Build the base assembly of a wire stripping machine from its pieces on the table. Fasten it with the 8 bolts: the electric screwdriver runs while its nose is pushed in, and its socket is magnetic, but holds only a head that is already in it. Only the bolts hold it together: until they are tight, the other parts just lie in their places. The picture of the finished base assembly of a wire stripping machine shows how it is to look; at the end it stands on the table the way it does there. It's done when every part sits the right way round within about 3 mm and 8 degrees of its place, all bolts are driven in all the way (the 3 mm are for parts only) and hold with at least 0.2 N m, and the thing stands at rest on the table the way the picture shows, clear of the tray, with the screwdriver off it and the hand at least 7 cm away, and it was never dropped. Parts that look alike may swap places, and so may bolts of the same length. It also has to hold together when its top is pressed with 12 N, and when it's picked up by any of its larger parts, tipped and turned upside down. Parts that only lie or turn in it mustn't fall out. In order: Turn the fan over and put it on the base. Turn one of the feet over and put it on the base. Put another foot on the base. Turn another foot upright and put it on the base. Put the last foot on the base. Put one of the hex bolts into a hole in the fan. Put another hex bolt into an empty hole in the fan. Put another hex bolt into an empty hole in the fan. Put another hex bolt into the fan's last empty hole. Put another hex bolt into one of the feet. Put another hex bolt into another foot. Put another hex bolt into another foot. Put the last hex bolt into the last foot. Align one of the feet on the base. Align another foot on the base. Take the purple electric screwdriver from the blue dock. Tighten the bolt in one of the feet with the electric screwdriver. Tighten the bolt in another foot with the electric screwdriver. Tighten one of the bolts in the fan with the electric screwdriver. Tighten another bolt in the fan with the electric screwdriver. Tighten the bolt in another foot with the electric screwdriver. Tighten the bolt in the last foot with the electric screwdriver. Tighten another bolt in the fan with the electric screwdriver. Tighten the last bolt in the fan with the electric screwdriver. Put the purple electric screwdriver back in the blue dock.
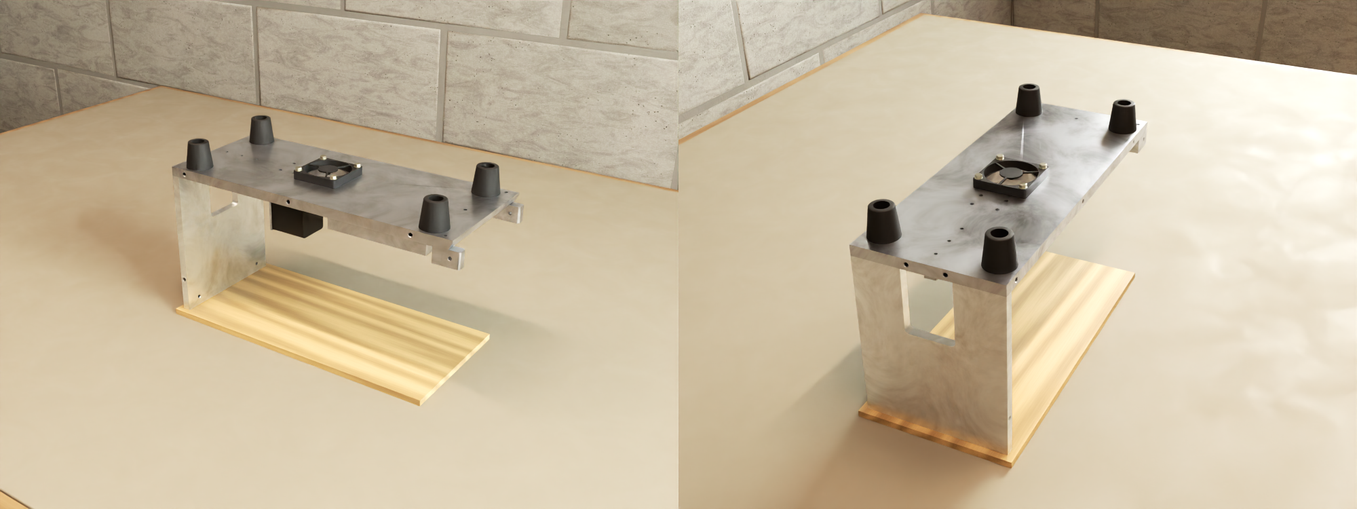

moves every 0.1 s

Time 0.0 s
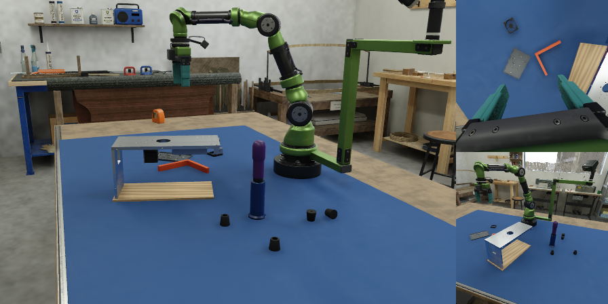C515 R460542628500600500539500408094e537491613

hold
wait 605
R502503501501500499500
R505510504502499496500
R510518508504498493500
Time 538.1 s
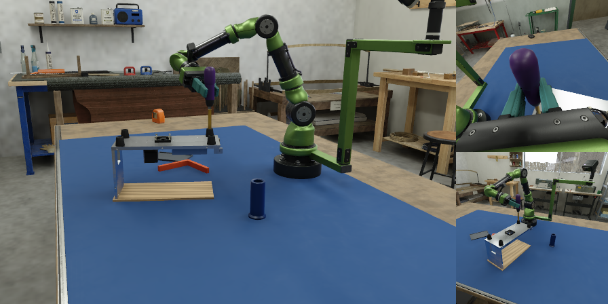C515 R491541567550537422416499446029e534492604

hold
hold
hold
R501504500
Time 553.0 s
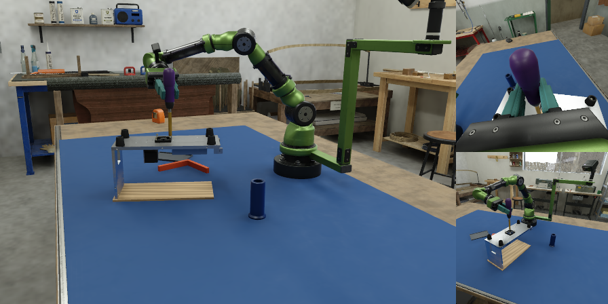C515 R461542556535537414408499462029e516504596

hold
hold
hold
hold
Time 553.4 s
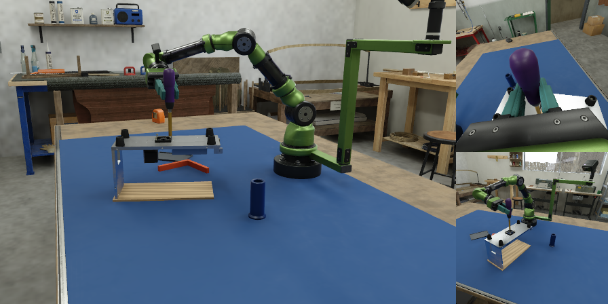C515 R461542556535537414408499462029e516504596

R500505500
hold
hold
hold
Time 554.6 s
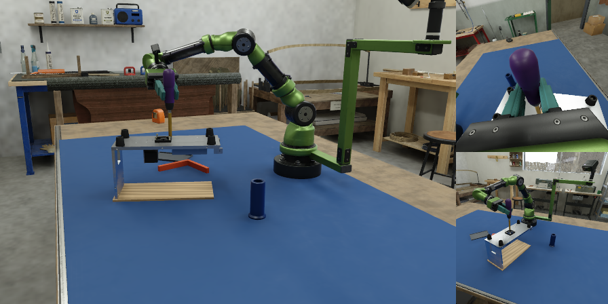C515 R461542556536537415408499461029e515504596

hold
hold
hold
hold
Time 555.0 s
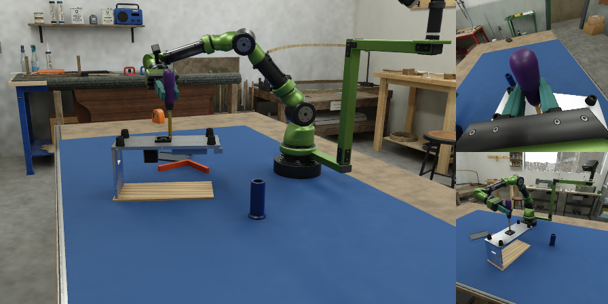C515 R461542556535537414408499462029e516504596

hold
hold
hold
hold
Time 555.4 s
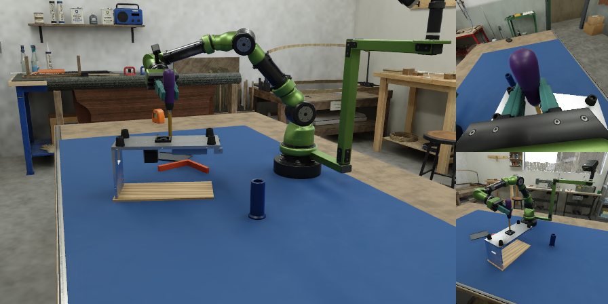C515 R461542556535537414408499462029e516504596

hold
hold
hold
hold
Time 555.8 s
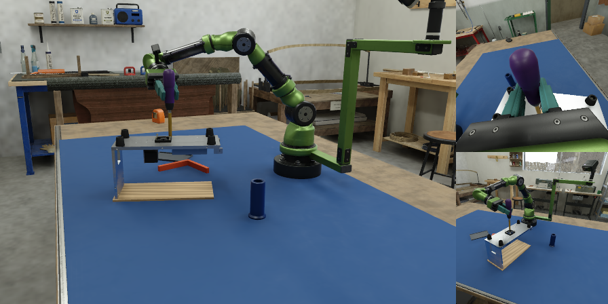C515 R461542556535537414408499462029e516504596

hold
hold
hold
hold
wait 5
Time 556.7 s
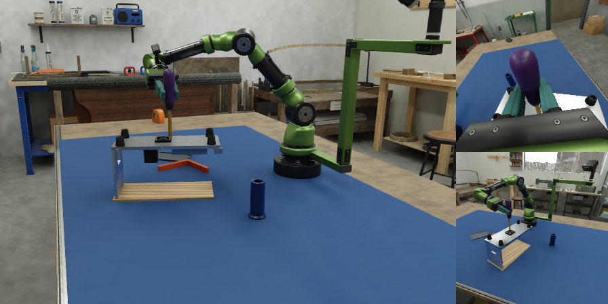C515 R461542556535537414408499462029e516504596

hold
hold
hold
hold
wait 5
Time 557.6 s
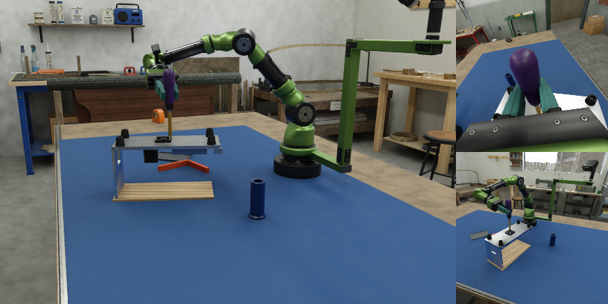C515 R461542556535537414408499462029e516504596

hold
hold
hold
hold
hold
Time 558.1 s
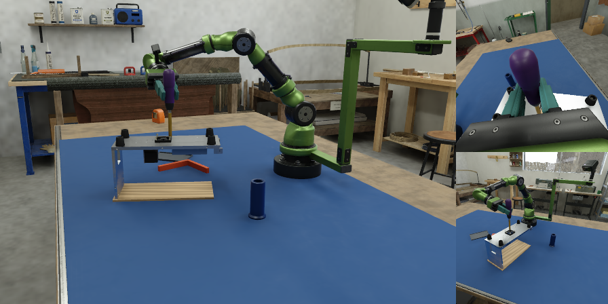C515 R461542556535537414408499462029e516504596

hold
hold
hold
hold
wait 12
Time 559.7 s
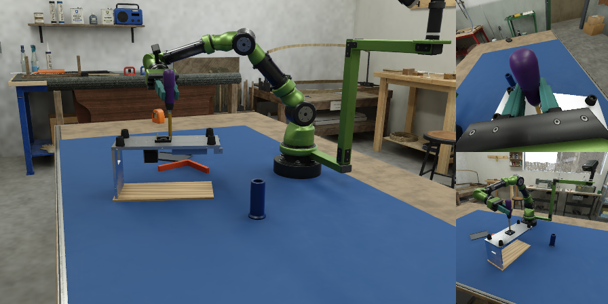C515 R461542556535537414408499462029e516504596

hold
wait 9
R501501501
R501493501
R498487498501503499500
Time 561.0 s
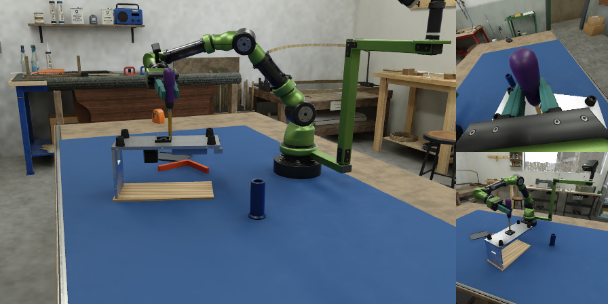C515 R461542556536537414408499461029e516504596

R490483490501510499500
R485487483500515500500
R483492480499517500500
R484495482500516500500
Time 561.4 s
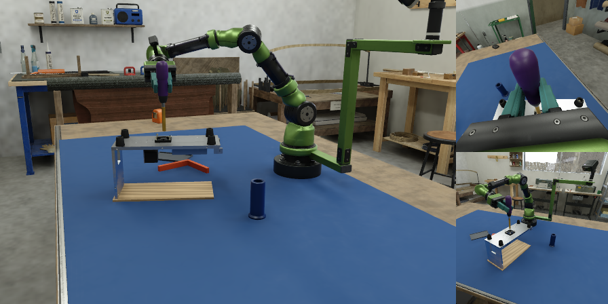C515 R456536551522538410403500477029e520501590

R486497486500514500500
R490501491499510500500e508499487
R495506495499506500500
R498508498
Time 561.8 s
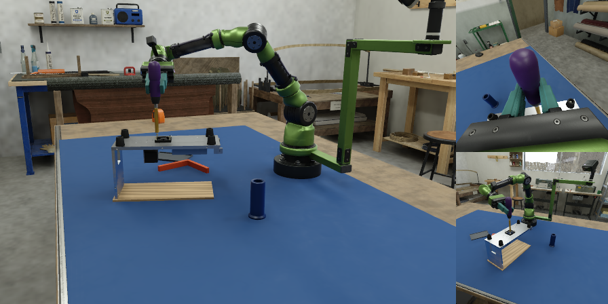C515 R451537545505537407400500495029e524501585

hold
hold
hold
hold
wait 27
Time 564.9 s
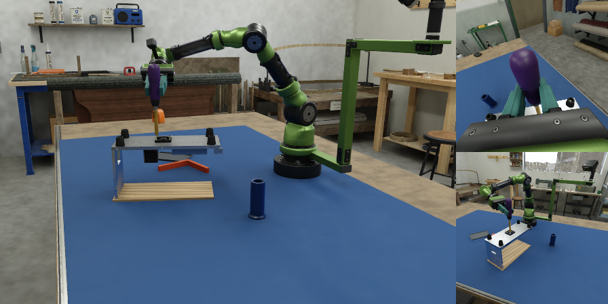C515 R451538545504537407400500496029e524501585

R499501500
R498503500
R498504500
R499503500
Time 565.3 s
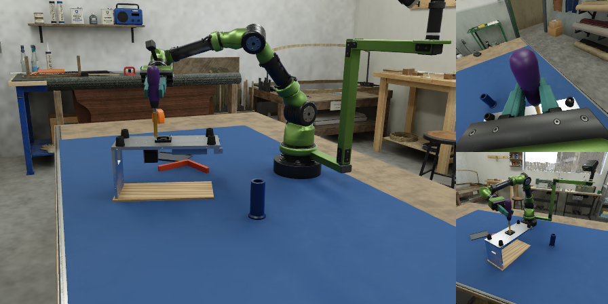C515 R450539545504537407400500496029e523501585

R500503500
R500503500
R500505500
hold
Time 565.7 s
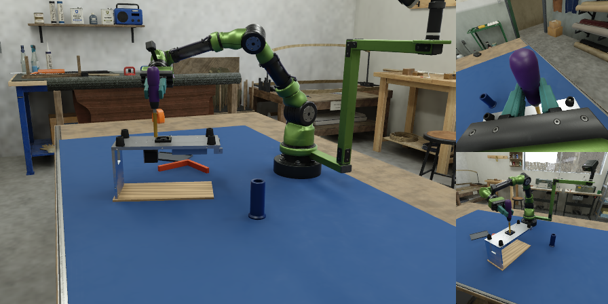C515 R450540545504537407400500496029e523502585

R500505500
hold
R501505500
hold
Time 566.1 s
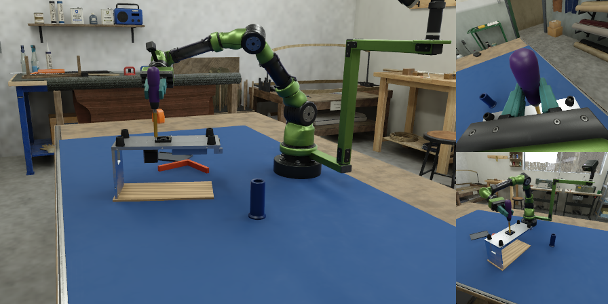C515 R450540545504536407400500496029e523502585

R500505499
R500505499
R500505499
hold
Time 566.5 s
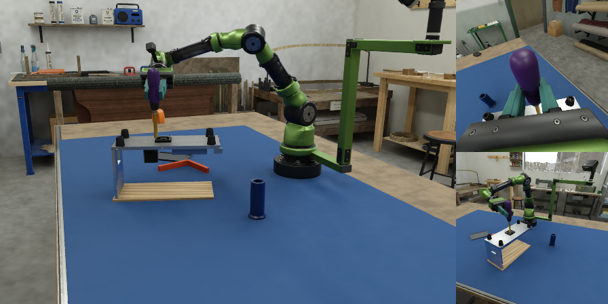C515 R450541545504537407400500496029e523502585

hold
hold
R500505500
hold
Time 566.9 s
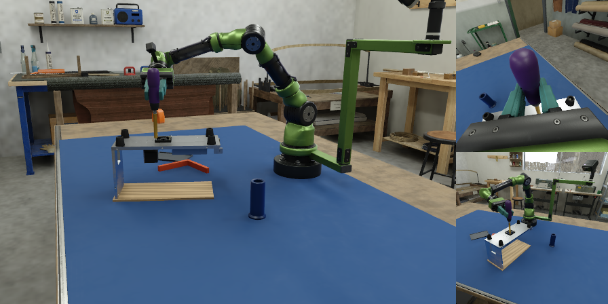C515 R450541545504537407400500496029e522502585

hold
hold
hold
hold
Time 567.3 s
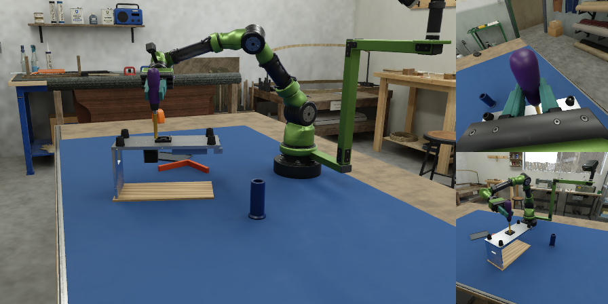C515 R450541545504537407400500496029e522502585

hold
R501504499
hold
hold
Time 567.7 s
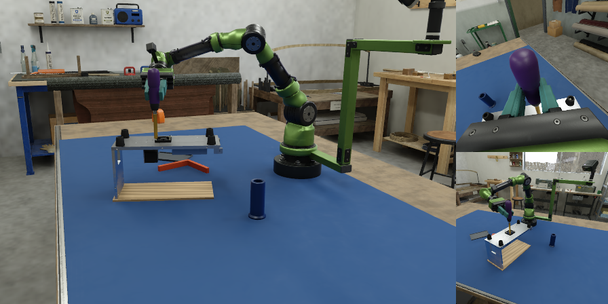C515 R450541545504537407400500496029e523502585

R500504500
hold
R500505500
hold
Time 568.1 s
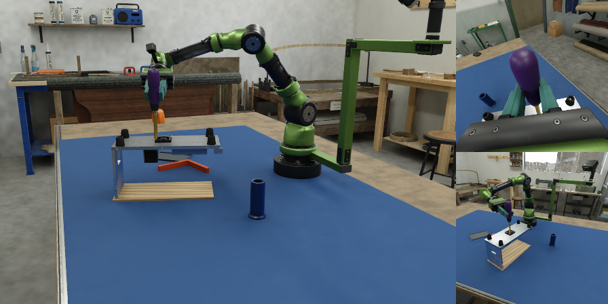C515 R450541545504537407400500496029e522502585

hold
R500505499
hold
hold
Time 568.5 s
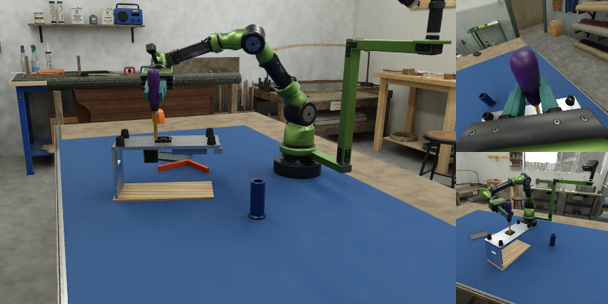C515 R450541545504537407400500496029e522502585

hold
R501505500
hold
hold
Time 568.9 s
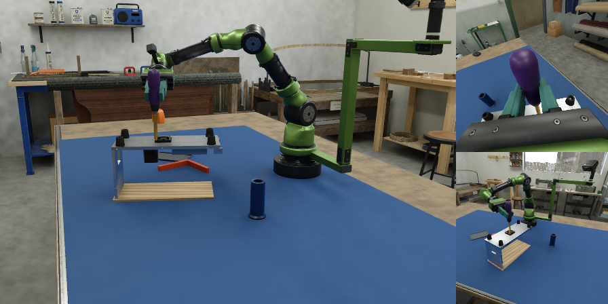C515 R451542545504536407400500496029e523502585

hold
R500505500
R499505500
hold
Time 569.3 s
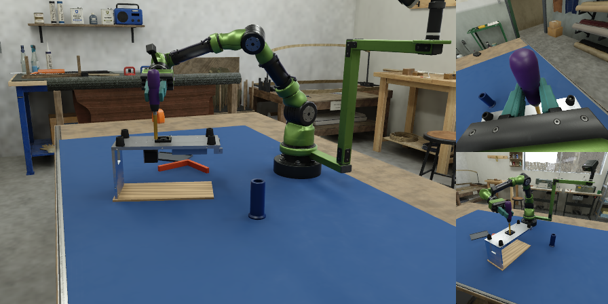C515 R450542545504536407400500495029e522502585

hold
hold
hold
R500505499
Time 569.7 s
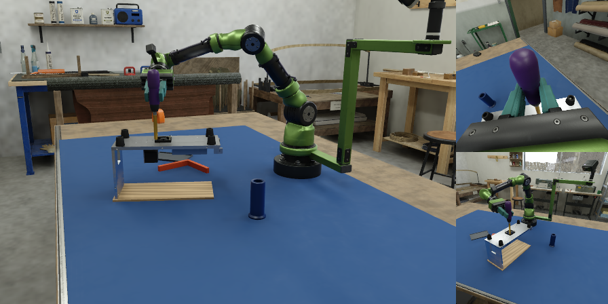C515 R450542545504536407400500496029e522502585

hold
hold
hold
R500505499
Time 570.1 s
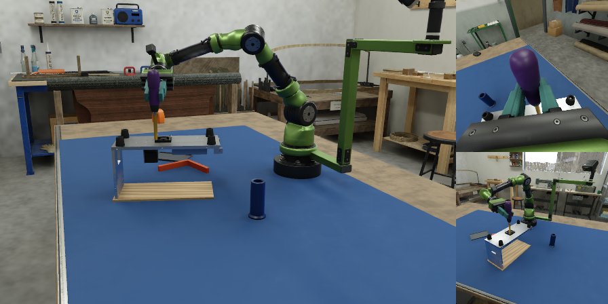C515 R450542545504537407400500496029e522502585

hold
hold
hold
hold
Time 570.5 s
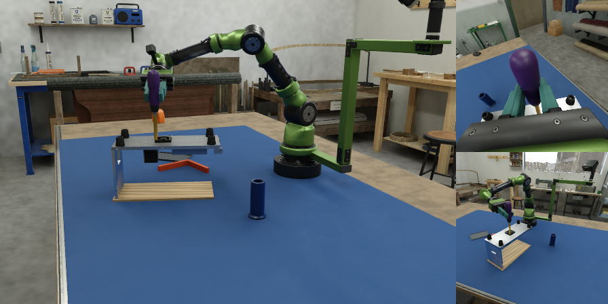C515 R450542545504537407400500496029e522502585

hold
hold
hold
hold
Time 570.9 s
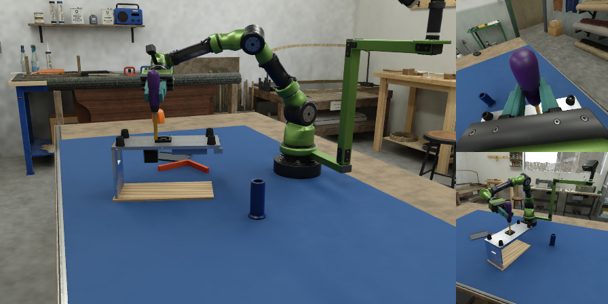C515 R450542545504537407400500495029e522502585

hold
hold
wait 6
R500501499
R500493499
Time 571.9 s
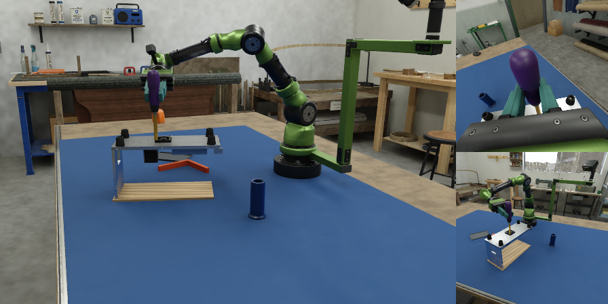C515 R450542545504537407400500496029e522502585

R494487497500501500500
R478483492500505500500
R464487488500508500500
R458489486499509500500
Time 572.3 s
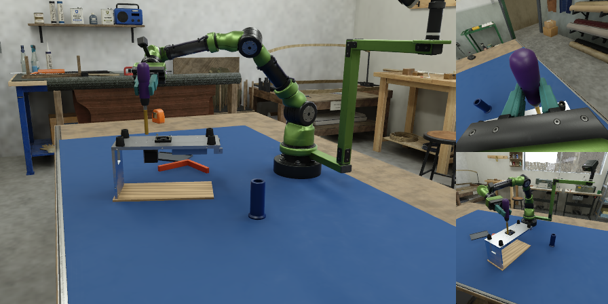C515 R444537542500538407400501500029e519505583

R458491486499509501500
R464494489500508501500
R475498491500506500500
R487504495
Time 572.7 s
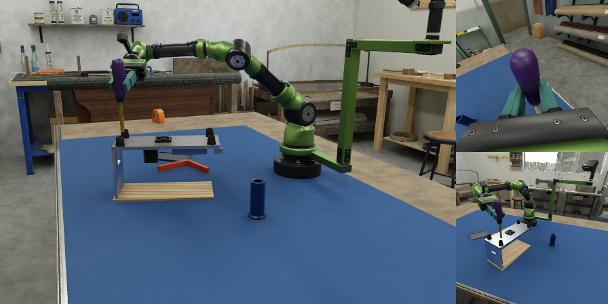C515 R427534536489538408401501512029e511514581

R496507498
hold
R500500500
hold
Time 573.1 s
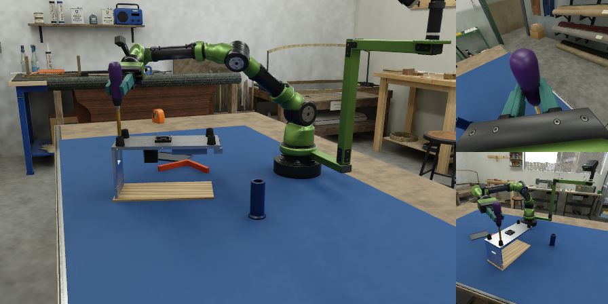C515 R426536535488538408401500513029e510515581

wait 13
R500500500
R500501500
R500502500
R500502499
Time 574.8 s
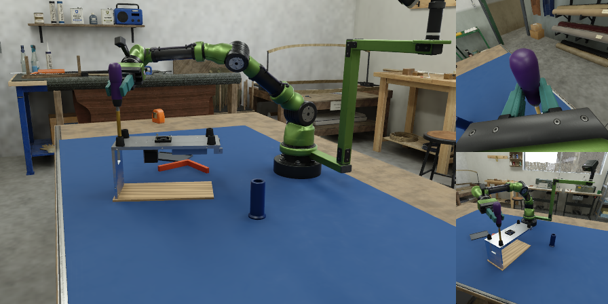C515 R426537535488538408401500513029e510515581

R501502500
R501503501
R500503501
R499505501
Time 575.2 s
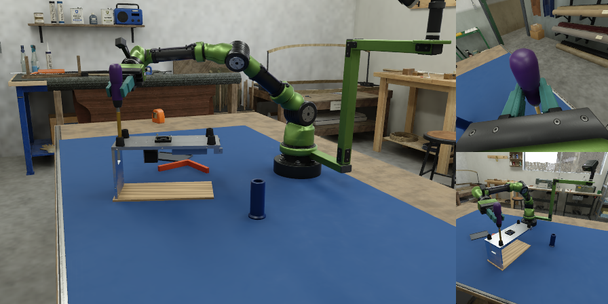C515 R426538535488537408401500513029e510515581

R500507500e499504496
R500508500
R499508500
R499508500
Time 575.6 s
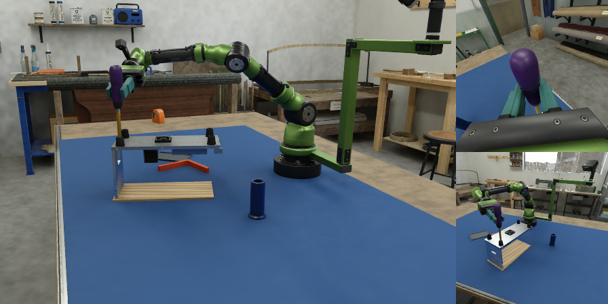C515 R426539536488537408401500513029e510515580

R500499500500500500500
R501495500500500500500
hold
hold
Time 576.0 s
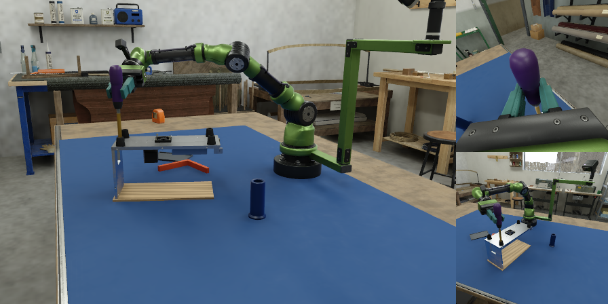C515 R426538535488537408401500513029e510515580

hold
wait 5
R499500500
hold
R500501501
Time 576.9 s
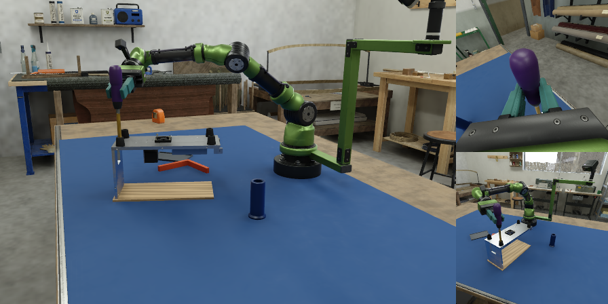C515 R426539536488537408401500513029e510515580

R500501501
R500501500
hold
hold
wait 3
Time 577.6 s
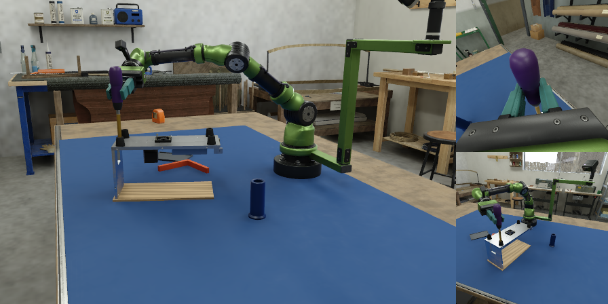C515 R426539536488537408401500513029e510515580

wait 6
R500500500
R500501500
R500502500
hold
hold
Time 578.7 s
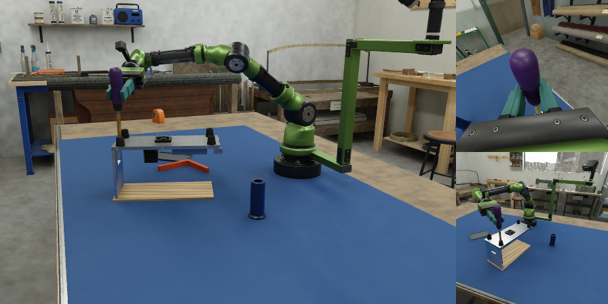C515 R426540536488537408401500513029e510515580

hold
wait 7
R500499500
R499497500
hold
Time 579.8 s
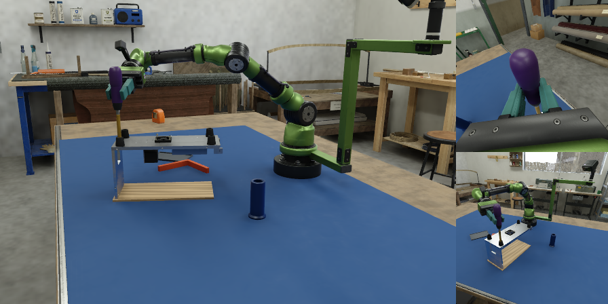C515 R425539535488537408401500513029e510515580

R500498500
R500498500
R501497499501500500500
hold
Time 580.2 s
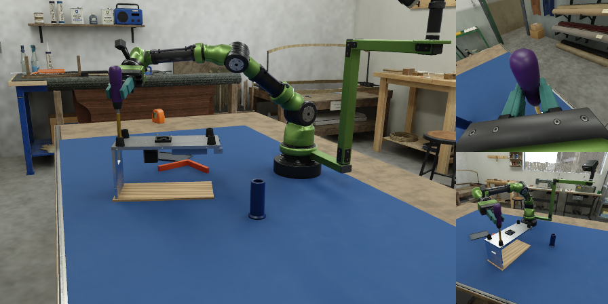C515 R426539535488538408401500513029e510515580

hold
hold
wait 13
R500501500
R500502500
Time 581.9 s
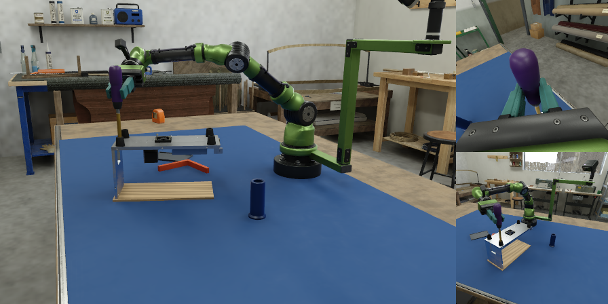C515 R426539535488538408401500513029e510515580

R500502500
R499501500
R499501500
R500502500
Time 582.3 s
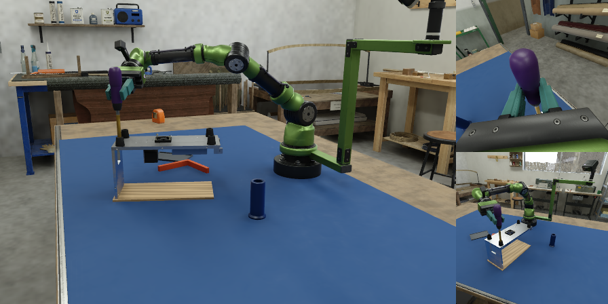C515 R425540535488538408401500513029e510516580

R500503500
R500502500
hold
hold
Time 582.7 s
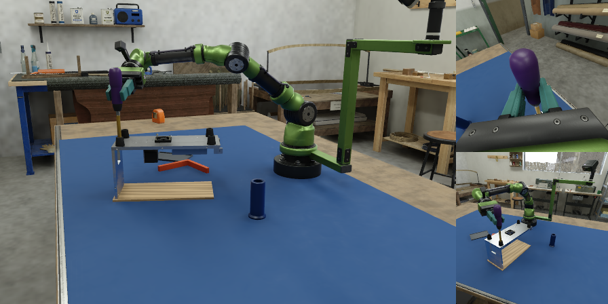C515 R426540535488538408401500513029e510516580

hold
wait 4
R500503500
R500504500
R500504500
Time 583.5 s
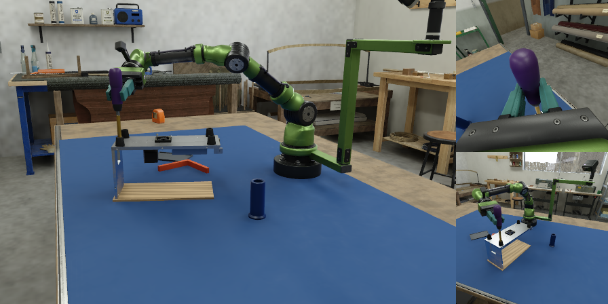C515 R426540535488538408401500513029e510515580

R500504500
hold
R499505499
hold
hold
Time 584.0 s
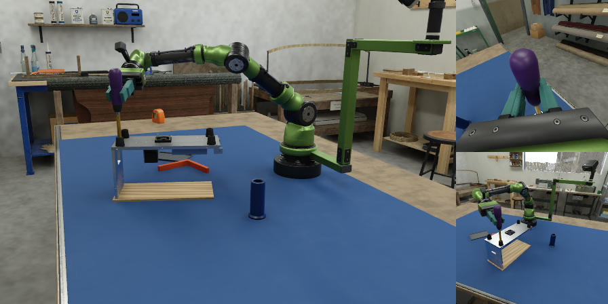C515 R426541535488538408401500513029e510516580

R500505500
R500505501
hold
R499505500
